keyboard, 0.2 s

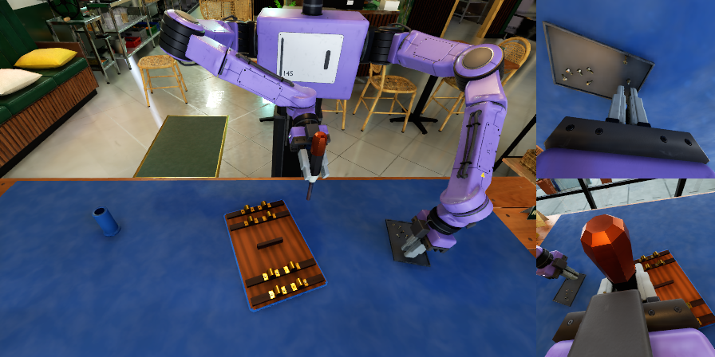R 128 404 464, 15 49 -86, -98 0 -17, 35. L 408 606 373, -19 98 1, -2 0 -100, 9. Base. Camera 634, 1 68 74, 100 -2 0

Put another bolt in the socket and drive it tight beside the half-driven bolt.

R> x9 L> d1 f4
